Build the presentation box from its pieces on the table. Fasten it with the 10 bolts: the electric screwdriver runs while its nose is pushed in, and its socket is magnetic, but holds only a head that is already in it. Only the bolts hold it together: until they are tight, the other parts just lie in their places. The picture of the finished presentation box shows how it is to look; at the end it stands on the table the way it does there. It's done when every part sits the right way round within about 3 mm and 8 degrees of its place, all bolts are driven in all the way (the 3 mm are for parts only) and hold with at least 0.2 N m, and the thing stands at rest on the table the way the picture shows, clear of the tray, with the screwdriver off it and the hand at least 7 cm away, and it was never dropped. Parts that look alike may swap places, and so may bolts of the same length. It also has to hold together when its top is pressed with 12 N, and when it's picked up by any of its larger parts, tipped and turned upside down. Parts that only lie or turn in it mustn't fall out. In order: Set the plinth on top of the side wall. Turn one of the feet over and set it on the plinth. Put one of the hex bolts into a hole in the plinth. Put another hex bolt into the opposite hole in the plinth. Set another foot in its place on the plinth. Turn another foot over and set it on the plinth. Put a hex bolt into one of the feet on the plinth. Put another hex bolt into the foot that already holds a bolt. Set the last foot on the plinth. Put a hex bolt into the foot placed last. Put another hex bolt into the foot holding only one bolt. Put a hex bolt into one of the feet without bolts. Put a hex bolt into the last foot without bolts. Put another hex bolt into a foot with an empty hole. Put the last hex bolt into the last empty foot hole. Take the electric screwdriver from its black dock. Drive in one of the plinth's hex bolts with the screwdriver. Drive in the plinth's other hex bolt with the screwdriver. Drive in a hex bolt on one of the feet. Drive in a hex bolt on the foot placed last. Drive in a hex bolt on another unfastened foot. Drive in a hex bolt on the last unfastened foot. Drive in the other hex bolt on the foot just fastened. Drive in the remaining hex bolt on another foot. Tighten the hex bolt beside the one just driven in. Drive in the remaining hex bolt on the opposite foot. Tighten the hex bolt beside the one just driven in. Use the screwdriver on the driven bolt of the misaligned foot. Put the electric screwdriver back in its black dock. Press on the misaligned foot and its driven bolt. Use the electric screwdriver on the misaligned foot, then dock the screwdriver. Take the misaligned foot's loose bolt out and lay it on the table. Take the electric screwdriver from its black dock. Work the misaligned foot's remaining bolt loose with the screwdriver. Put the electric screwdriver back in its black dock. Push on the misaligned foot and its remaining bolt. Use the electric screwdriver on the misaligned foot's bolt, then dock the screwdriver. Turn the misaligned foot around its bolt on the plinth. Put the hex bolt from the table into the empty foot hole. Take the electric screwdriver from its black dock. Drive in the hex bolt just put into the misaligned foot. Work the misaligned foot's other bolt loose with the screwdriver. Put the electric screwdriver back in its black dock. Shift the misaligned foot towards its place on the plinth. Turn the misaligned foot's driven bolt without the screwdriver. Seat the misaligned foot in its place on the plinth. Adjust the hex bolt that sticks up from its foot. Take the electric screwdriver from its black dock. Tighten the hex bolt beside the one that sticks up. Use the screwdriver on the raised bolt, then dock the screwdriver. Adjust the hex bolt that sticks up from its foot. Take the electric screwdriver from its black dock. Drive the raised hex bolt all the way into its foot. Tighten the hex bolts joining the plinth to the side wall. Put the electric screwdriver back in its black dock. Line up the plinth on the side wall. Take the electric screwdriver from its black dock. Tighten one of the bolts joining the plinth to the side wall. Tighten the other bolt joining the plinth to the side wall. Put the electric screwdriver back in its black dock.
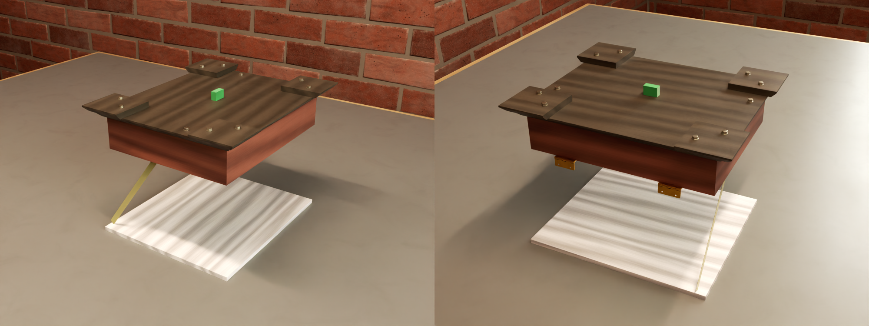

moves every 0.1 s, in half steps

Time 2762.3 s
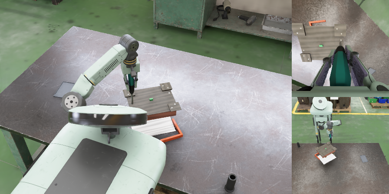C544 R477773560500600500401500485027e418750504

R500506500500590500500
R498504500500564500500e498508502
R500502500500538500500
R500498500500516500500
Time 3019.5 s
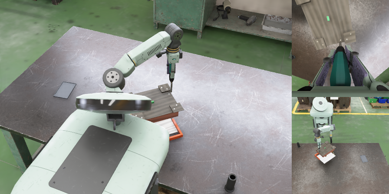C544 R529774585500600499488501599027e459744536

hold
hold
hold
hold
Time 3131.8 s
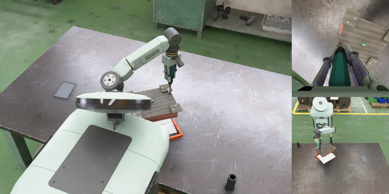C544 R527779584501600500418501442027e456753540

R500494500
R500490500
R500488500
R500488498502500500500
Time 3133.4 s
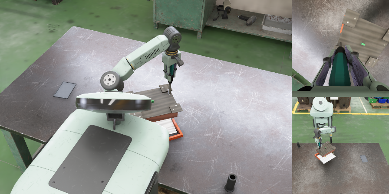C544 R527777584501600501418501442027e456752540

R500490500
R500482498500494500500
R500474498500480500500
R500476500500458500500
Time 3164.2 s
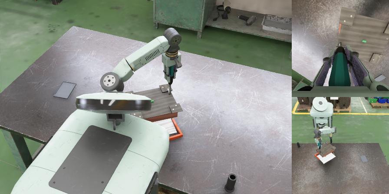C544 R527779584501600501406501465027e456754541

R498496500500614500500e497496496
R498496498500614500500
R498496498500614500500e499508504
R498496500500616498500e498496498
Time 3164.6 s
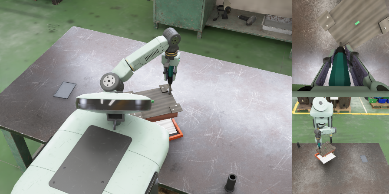C544 R527779584501600500410501543027e456755541

R498496500500596498500
R500496500500552500500
hold
hold
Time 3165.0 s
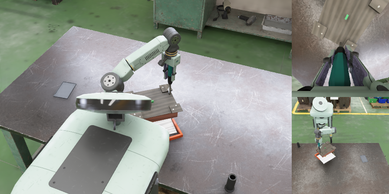C544 R527779584501600499429501571027e456755541

hold
hold
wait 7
R500492500
R500488500
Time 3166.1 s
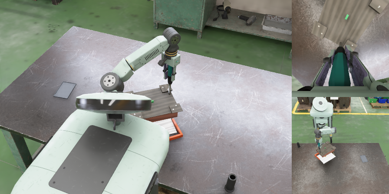C544 R527779584501600499429501570027e456755541

R500488498
R498492498
hold
hold
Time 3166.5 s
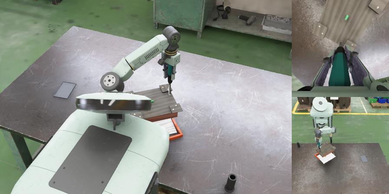C544 R526777584501600499429501570027e456754541

hold
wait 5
R502494500
R502488500
R500480498500490500500
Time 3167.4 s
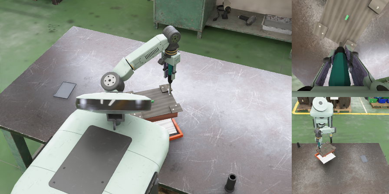C544 R527776584501600499429502570027e457753541

R500474498500474500500
R500476500500446500500
R502484500500420500500
R502494500502402500500
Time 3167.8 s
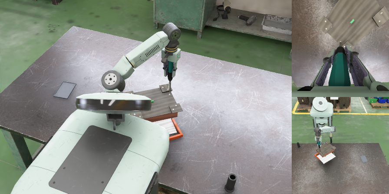C544 R527772584501600499409502541027e458750539

R500496500502394500500e495472485
R500498498500388500500
R500498498500386500500
R500498500500386500500
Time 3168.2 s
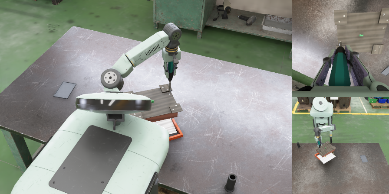C544 R527772583501600501406501466027e457744536

R502496500500386500500
R502498498502388500500e501490496
R502498498502388500500
R500500498500390500500e502502502
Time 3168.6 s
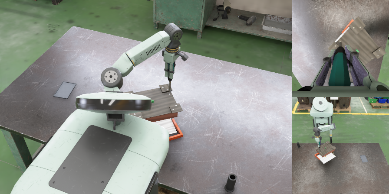C544 R527772583500600501450501413027e457741534

R500498498500386500500
R502498498500386500500e505504503
R502496498502388500500e504502501
R502498500502388500500e504500501
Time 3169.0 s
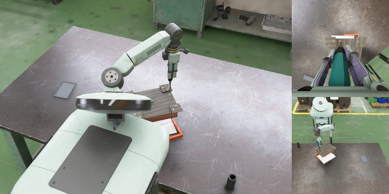C544 R528772583499600500537501407027e458742535

R500498500502388500500e504500501
R502498498500388500500
R502500498500386500500e502498500
R502498498500386500500e502498500
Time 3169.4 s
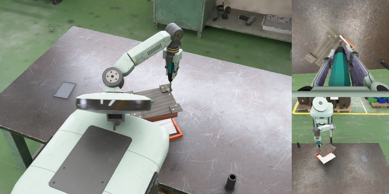C544 R528772583498600500592501462027e459741534

R500500500502386500500e498500500
R500504500502388500500e496504501
R500506500502396498500
R500506500502418498500e492508501
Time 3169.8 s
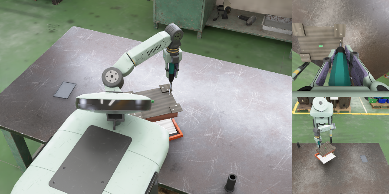C544 R528773583499600499595501530027e458741534

R500502500502442498500e493514507
R502502500500468498500
hold
R500498498500496500500
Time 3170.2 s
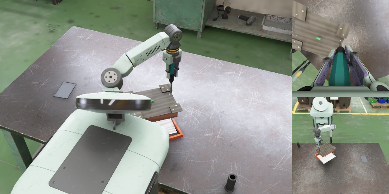C544 R528774583500600499578500562027e457743535

hold
hold
hold
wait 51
R498500502500506500500
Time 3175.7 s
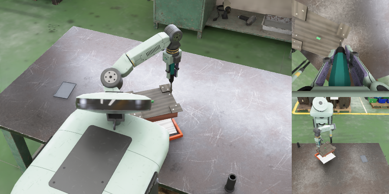C544 R528774583500600500578500563027e457743535

R499502504500518500500
R497506507498534502500
R497510507498548502500
R495512507498550500500
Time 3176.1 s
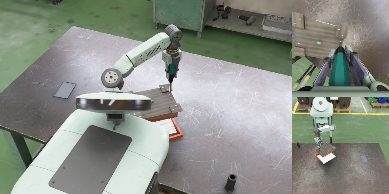C544 R528775584499600499587501549027e458745537

R495510507500540500500
R497506505500524500500
R500506502
R500504500
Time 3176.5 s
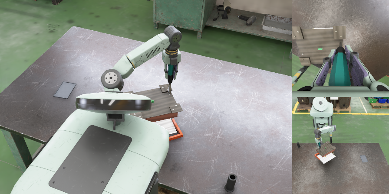C544 R527777585499600499597501526027e457747538

R500504500
R500502500500500500500
hold
R500500500
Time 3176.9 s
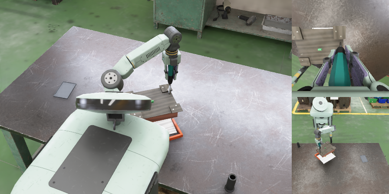C544 R527778585499600499597501526027e457747538

hold
R500500500
hold
hold
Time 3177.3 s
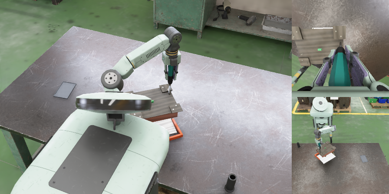C544 R527779585499600498597501526027e457748538

hold
hold
hold
R500498500
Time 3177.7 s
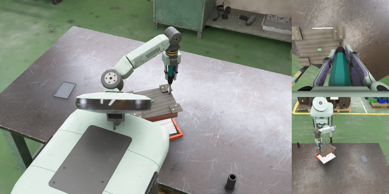C544 R527779585499600498596501526027e457748538

hold
hold
hold
hold
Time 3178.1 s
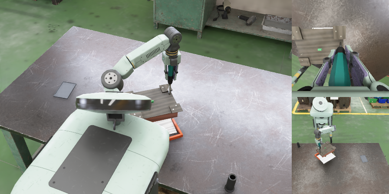C544 R527779585499600499596501526027e457748538

hold
R500500500
hold
hold
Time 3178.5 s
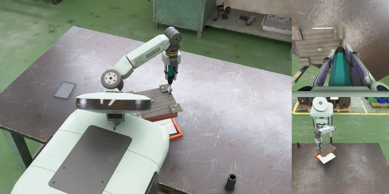C544 R527779585499600499597501526027e457748538

hold
hold
hold
hold
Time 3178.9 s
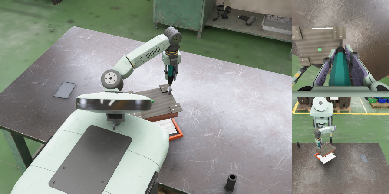C544 R527779585499600499597501526027e457748538

hold
hold
hold
hold
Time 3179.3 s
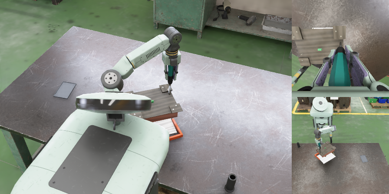C544 R527779585499600499597501526027e457748538

hold
hold
R500498500500504500500
R500498500500526500500
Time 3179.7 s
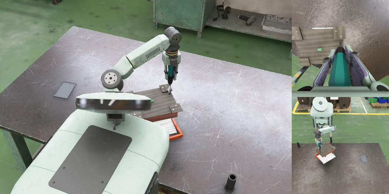C544 R527779585499600499597501525027e457748538

R500498500500554500500
R502498500500570500500
R502498500500570500500
R500498500500548500500
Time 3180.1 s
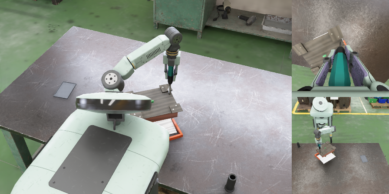C544 R527779585499600499598501483027e458750539

hold
hold
hold
hold
